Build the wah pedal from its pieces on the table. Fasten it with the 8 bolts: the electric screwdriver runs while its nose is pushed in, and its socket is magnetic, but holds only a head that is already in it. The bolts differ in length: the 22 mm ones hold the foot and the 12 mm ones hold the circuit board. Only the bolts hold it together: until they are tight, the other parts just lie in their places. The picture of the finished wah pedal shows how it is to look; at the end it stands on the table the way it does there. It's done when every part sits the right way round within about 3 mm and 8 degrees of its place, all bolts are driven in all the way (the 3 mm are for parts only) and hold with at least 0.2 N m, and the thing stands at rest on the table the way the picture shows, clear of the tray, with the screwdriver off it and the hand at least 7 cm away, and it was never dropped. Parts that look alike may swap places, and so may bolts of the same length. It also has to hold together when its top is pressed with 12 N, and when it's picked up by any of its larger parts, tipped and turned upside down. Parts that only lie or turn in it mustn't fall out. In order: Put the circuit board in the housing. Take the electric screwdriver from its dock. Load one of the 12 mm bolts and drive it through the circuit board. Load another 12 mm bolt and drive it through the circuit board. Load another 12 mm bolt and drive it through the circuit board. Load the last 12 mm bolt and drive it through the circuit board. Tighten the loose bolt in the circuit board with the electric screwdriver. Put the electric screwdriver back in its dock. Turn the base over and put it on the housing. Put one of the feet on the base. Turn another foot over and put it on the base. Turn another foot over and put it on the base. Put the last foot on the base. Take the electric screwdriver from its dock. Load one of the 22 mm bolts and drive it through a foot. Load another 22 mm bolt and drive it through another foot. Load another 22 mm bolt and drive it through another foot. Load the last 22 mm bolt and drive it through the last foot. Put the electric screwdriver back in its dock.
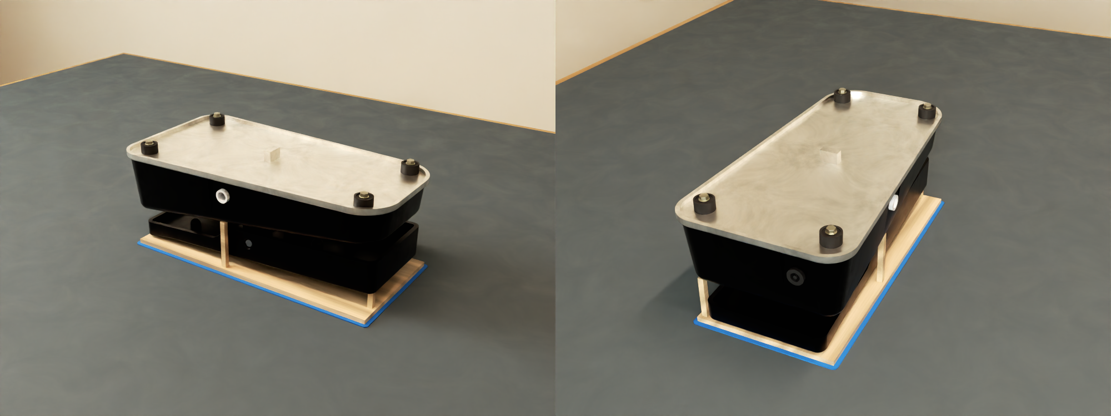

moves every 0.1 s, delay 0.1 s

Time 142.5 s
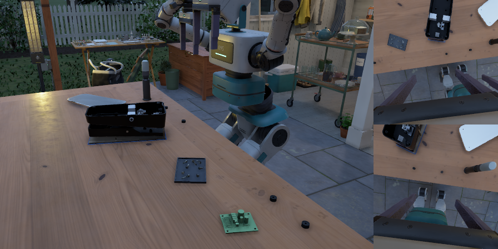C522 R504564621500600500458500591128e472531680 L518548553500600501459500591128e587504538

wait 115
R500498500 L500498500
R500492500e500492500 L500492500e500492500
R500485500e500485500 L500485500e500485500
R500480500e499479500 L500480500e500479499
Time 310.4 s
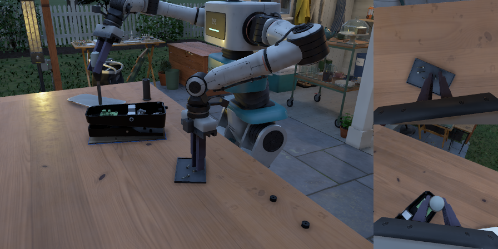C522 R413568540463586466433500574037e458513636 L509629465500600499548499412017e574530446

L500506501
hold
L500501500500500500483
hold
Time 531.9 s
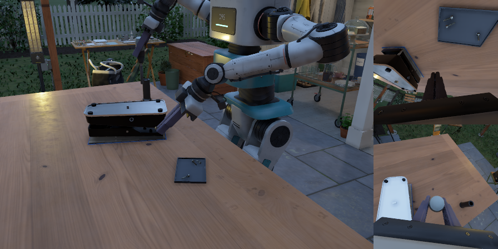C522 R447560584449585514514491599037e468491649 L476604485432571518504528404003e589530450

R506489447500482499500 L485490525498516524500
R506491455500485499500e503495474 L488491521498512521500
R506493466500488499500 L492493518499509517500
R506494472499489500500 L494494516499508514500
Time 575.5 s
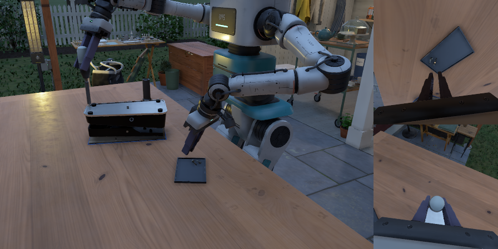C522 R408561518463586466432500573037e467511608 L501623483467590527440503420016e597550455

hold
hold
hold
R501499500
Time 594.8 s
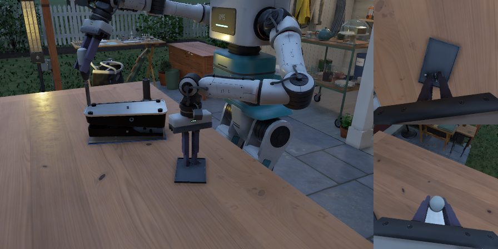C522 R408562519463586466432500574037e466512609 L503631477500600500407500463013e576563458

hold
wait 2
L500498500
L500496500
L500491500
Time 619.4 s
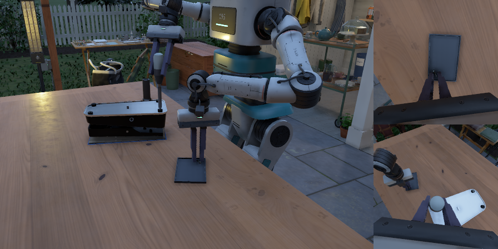C522 R474568524480586452407500538037e462507627 L509631482500600500401500486014e581562458

hold
hold
L500500499500500500486
R499504500
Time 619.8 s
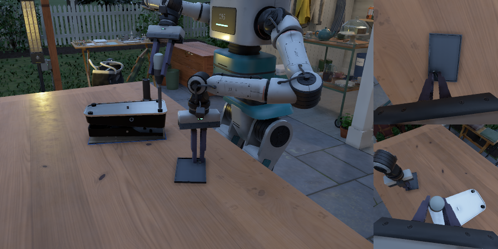C522 R474568524480586452407500538037e462507627 L510631482500600500401500486014e581562458

hold
hold
hold
hold
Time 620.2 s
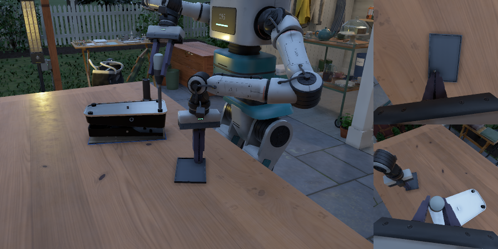C522 R474568524480586452407500538037e462507628 L510631481500600500401500486003e581562458

hold
hold
R500503501
hold
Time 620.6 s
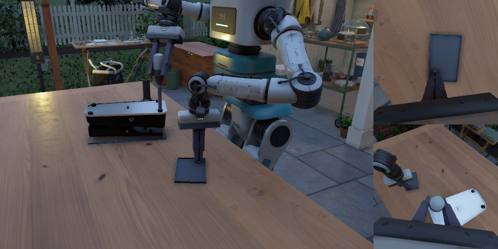C522 R474568524480586452407500538037e462507628 L510631481500600500401500486003e581562458

R500503500
hold
R500504500
L499498500
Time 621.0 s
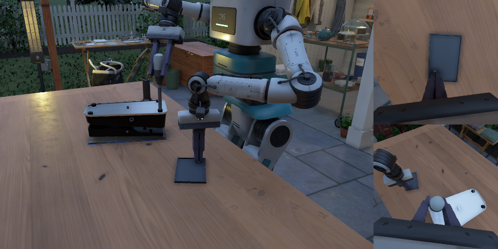C522 R474568524480586452407500538037e462507628 L510631481500600500401500486003e581562458

R500504500 L499495500
L499490500
L500487500
L500487500
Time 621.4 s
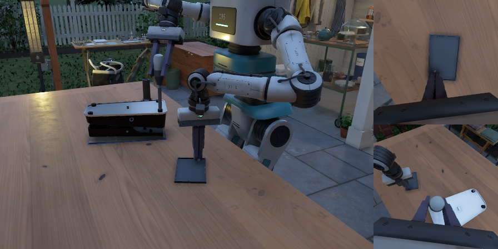C522 R474569524480586452407500538037e462507628 L509628481499600500401499486003e581562458

L500488500
L500492500
hold
R500503500
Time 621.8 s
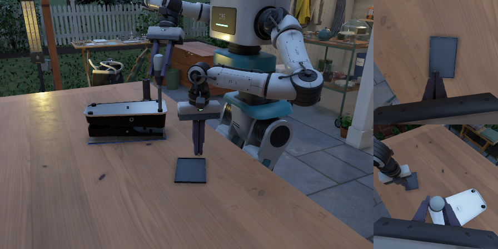C522 R474569524480586452407500538037e462508628 L509624481499600500401500486003e581560457

R500503499
hold
R500503499
R500503500
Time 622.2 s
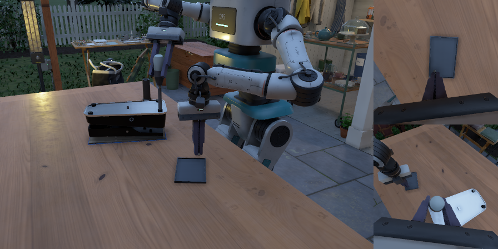C522 R474569524480586453407499538037e462508627 L509624481500600500401500486003e581560457

hold
hold
hold
hold
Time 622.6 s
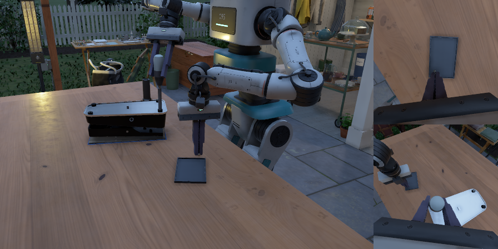C522 R474569524480586452407499538037e462508627 L509624481500600500401500486003e581560457

R499503500
R500503500
hold
hold
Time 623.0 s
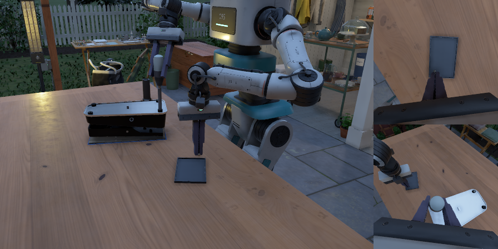C522 R474569524481586452407500537037e462508628 L509624481500600500401500486003e581560457

R500503500
hold
hold
R500504500
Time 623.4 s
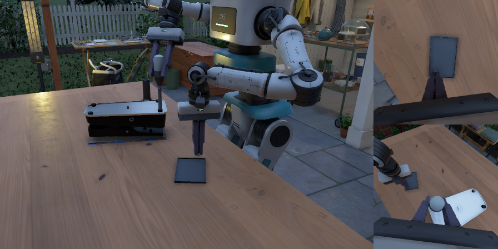C522 R474569524480586452407499538037e462508627 L509624481500600500401500486003e581560457

hold
hold
R500504500
hold
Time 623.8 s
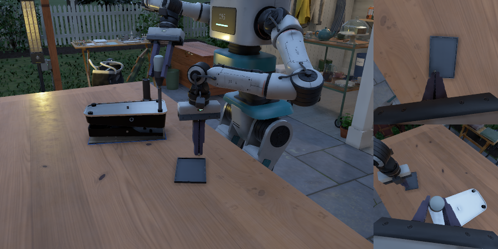C522 R474570524480586452407499538037e462508627 L509624481500600500401500486003e581560457

hold
hold
hold
hold
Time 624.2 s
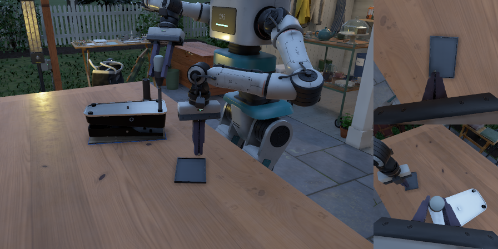C522 R474570524480586452407499538037e462508627 L509624481500600500401500486003e581560457

hold
hold
hold
hold
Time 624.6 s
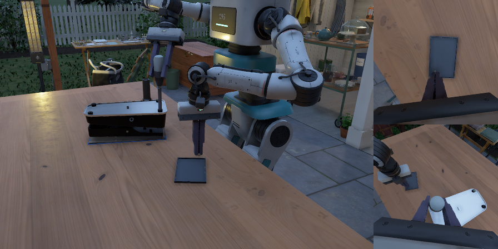C522 R474570524480586452407499538037e462508627 L509624481500600500401500486003e581560457

hold
hold
hold
hold
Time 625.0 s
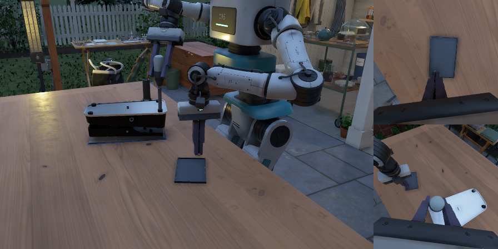C522 R474570524480586452407499538037e462508627 L509624481500600500401500486003e581560457

hold
hold
hold
hold
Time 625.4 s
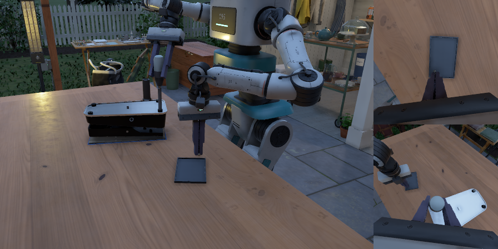C522 R474570524480586452407499538037e462508627 L509624481500600500401500486003e581560457

hold
R500503500
R499500500
R499497500 L499500499
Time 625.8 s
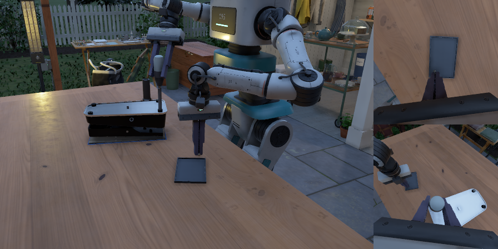C522 R474569524480586452407500538037e462508627 L509624481500600500401500486003e581560457

R499498500 L497499499499502502500
L494498499496504504500
L491497499492506507500
L487496499490509509500
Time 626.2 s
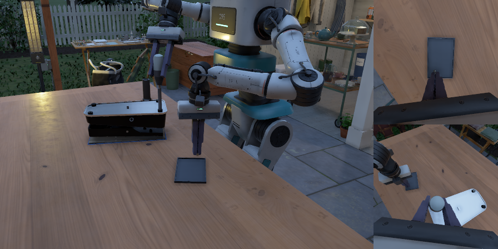C522 R474569524481586452407500538037e462508628 L508623481495600496401495490003e581560457

L482494500486512512500
L478491501483514514500
L475488505481515515500
R500499500 L473487507480516515500
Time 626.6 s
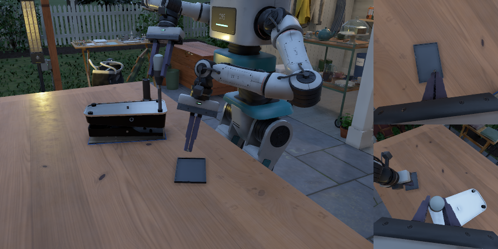C522 R474569524481586452407500538037e462508628 L499620481474594477403477512003e581561457

R500498500 L472486510479516515500e490511506
R500497500e502495500 L472485513478515515500
R500494500 L472483515477515515500
R499489500 L473482517477515514500
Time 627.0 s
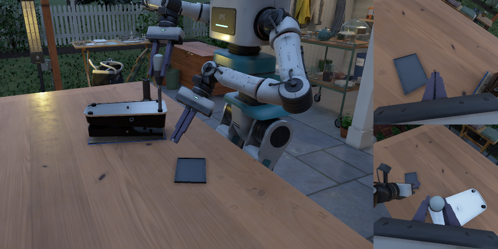C522 R474569524481586453407500538037e462507628 L487614486448575459417465543003e576566460

R498484497 L474482520477515513500
R497483493 L474483521477515512500
R494481486501501500500 L475482521476516511500e488506508
R491479479 L477480522476516511500
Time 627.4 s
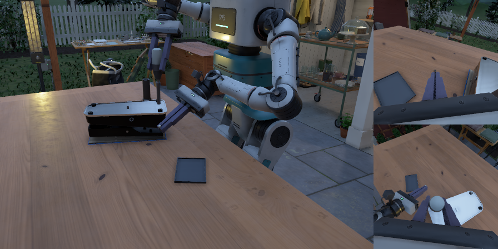C522 R472562522480586453408500538037e463504627 L476606495426547453436472572003e571574466

R489478471 L481481521478515510500
R488481466 L485484520479514508500
R489485466 L488485516481513507500
R490489471 L490487513485511506500
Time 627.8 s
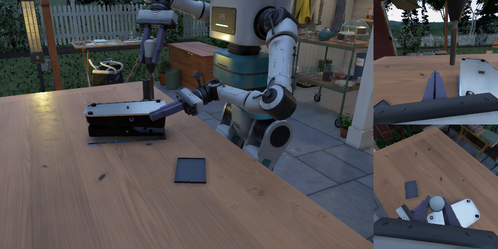C522 R467554509481587454408500538037e467501616 L468599504411521459457492590003e567575468

R494493484 L495492507491506503500
R498497495 Le497497498
L500500500
R500500501499500500500
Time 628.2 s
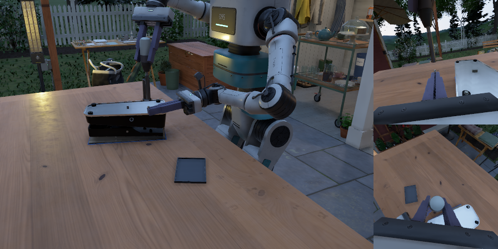C522 R465552503480586453408499539037e469501609 L466596507407512464464501593003e566574467

hold
hold
hold
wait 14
R500501500
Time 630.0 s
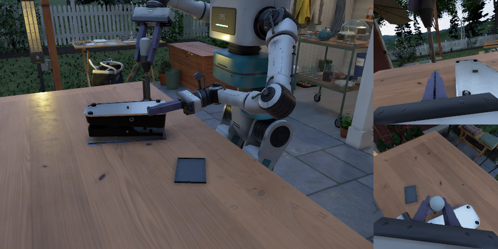C522 R465552503480586453408500539037e469502609 L466596507408513464464501593003e566573467

R500504500
R500508500
R501511500
R501509500
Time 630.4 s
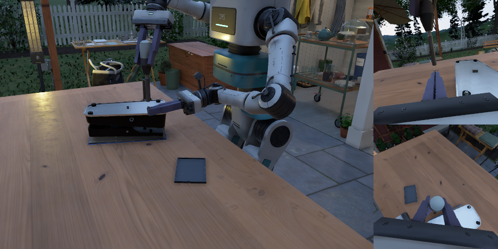C522 R465556503480586453408500539037e469503609 L466596507408513464464501593003e566573467

R501506500
R500505500 L500499501
R500506500
R500506500
